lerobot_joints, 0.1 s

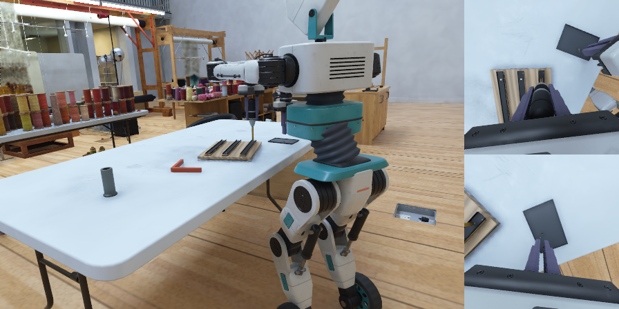R joints 78 34 -87 94 -100 87 63, 478 -146 63, 0 0 -100, -4 -100 0, 9. L joints 91 15 -87 77 -89 93 28, 510 44 158, 0 0 -100, -57 -82 0, 37. Torso joints 328. Base. Camera -877 878 409, 86 -44 -26, -47 -88 -5
{"right_j1.pos": 78.4, "right_j2.pos": 33.7, "right_j3.pos": -86.9, "right_j4.pos": 94.3, "right_j5.pos": -100.0, "right_j6.pos": 87.2, "right_j7.pos": 63.0, "right_grip.pos": 7, "left_j1.pos": 91.4, "left_j2.pos": 14.8, "left_j3.pos": -87.4, "left_j4.pos": 77.4, "left_j5.pos": -89.4, "left_j6.pos": 93.2, "left_j7.pos": 27.8, "left_grip.pos": 29, "t1.pos": 327.7, "forward.pos": 0.0, "left.pos": 0.0, "turn_left.pos": 0.0}

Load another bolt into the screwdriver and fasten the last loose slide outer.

{"right_j1.pos": 78.4, "right_j2.pos": 33.7, "right_j3.pos": -86.9, "right_j4.pos": 94.3, "right_j5.pos": -99.9, "right_j6.pos": 87.2, "right_j7.pos": 62.9, "right_grip.pos": 8, "left_j1.pos": 91.3, "left_j2.pos": 14.6, "left_j3.pos": -87.5, "left_j4.pos": 77.2, "left_j5.pos": -89.3, "left_j6.pos": 93.2, "left_j7.pos": 27.7, "left_grip.pos": 8, "t1.pos": 327.6, "forward.pos": -0.3, "left.pos": 0.0, "turn_left.pos": 0.0}
